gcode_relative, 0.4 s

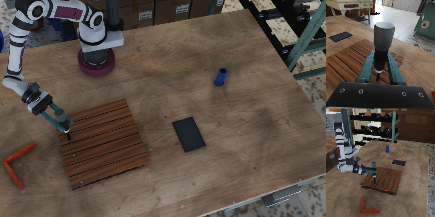R 393 -187 172, 76 57 -31, 60 -80 0, 29. Camera 1003 -117 1210, -47 24 -85, 32 94 8

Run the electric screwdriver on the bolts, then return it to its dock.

G91 G1 X-1.3 Y0.6 Z-4.3 A0.1 B0.0 C5.6 S0.4
